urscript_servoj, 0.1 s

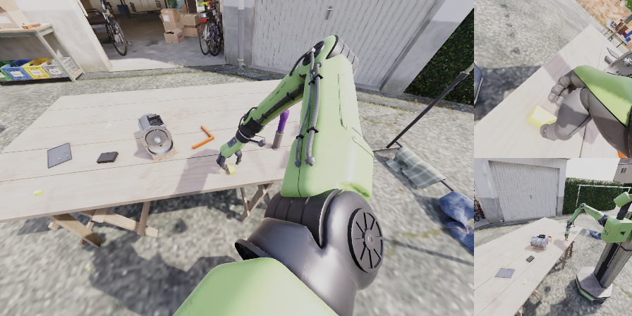R joints -52 117 98 28 66, 414 -363 53, 0 0 -100, 48 88 0, 44, tips 15 17 124, 24 76 125, 6 76 125, -10 40 66. Torso joints 624. Base. Head -48 50. Camera 101 -57 615, 43 -48 -76, -74 -67 0
servoj([-0.9114, 2.0334, 1.7161, 0.4819, 1.1516])
rq_move(138)
set_thumb([0.015, 0.017, 0.124])
set_index([0.024, 0.076, 0.125])
set_middle([0.006, 0.076, 0.125])
set_ring([-0.010, 0.040, 0.066])
set_torso([0.624])
set_base([0.000, 0.000, 0.0000])
set_head([-0.8376, 0.8708])

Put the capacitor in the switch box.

servoj([-0.9085, 2.0325, 1.7169, 0.4832, 1.1526])
set_middle([0.006, 0.077, 0.125])
set_torso([0.615])
set_base([0.000, 0.000, 0.0002])
set_head([-0.8361, 0.8719])
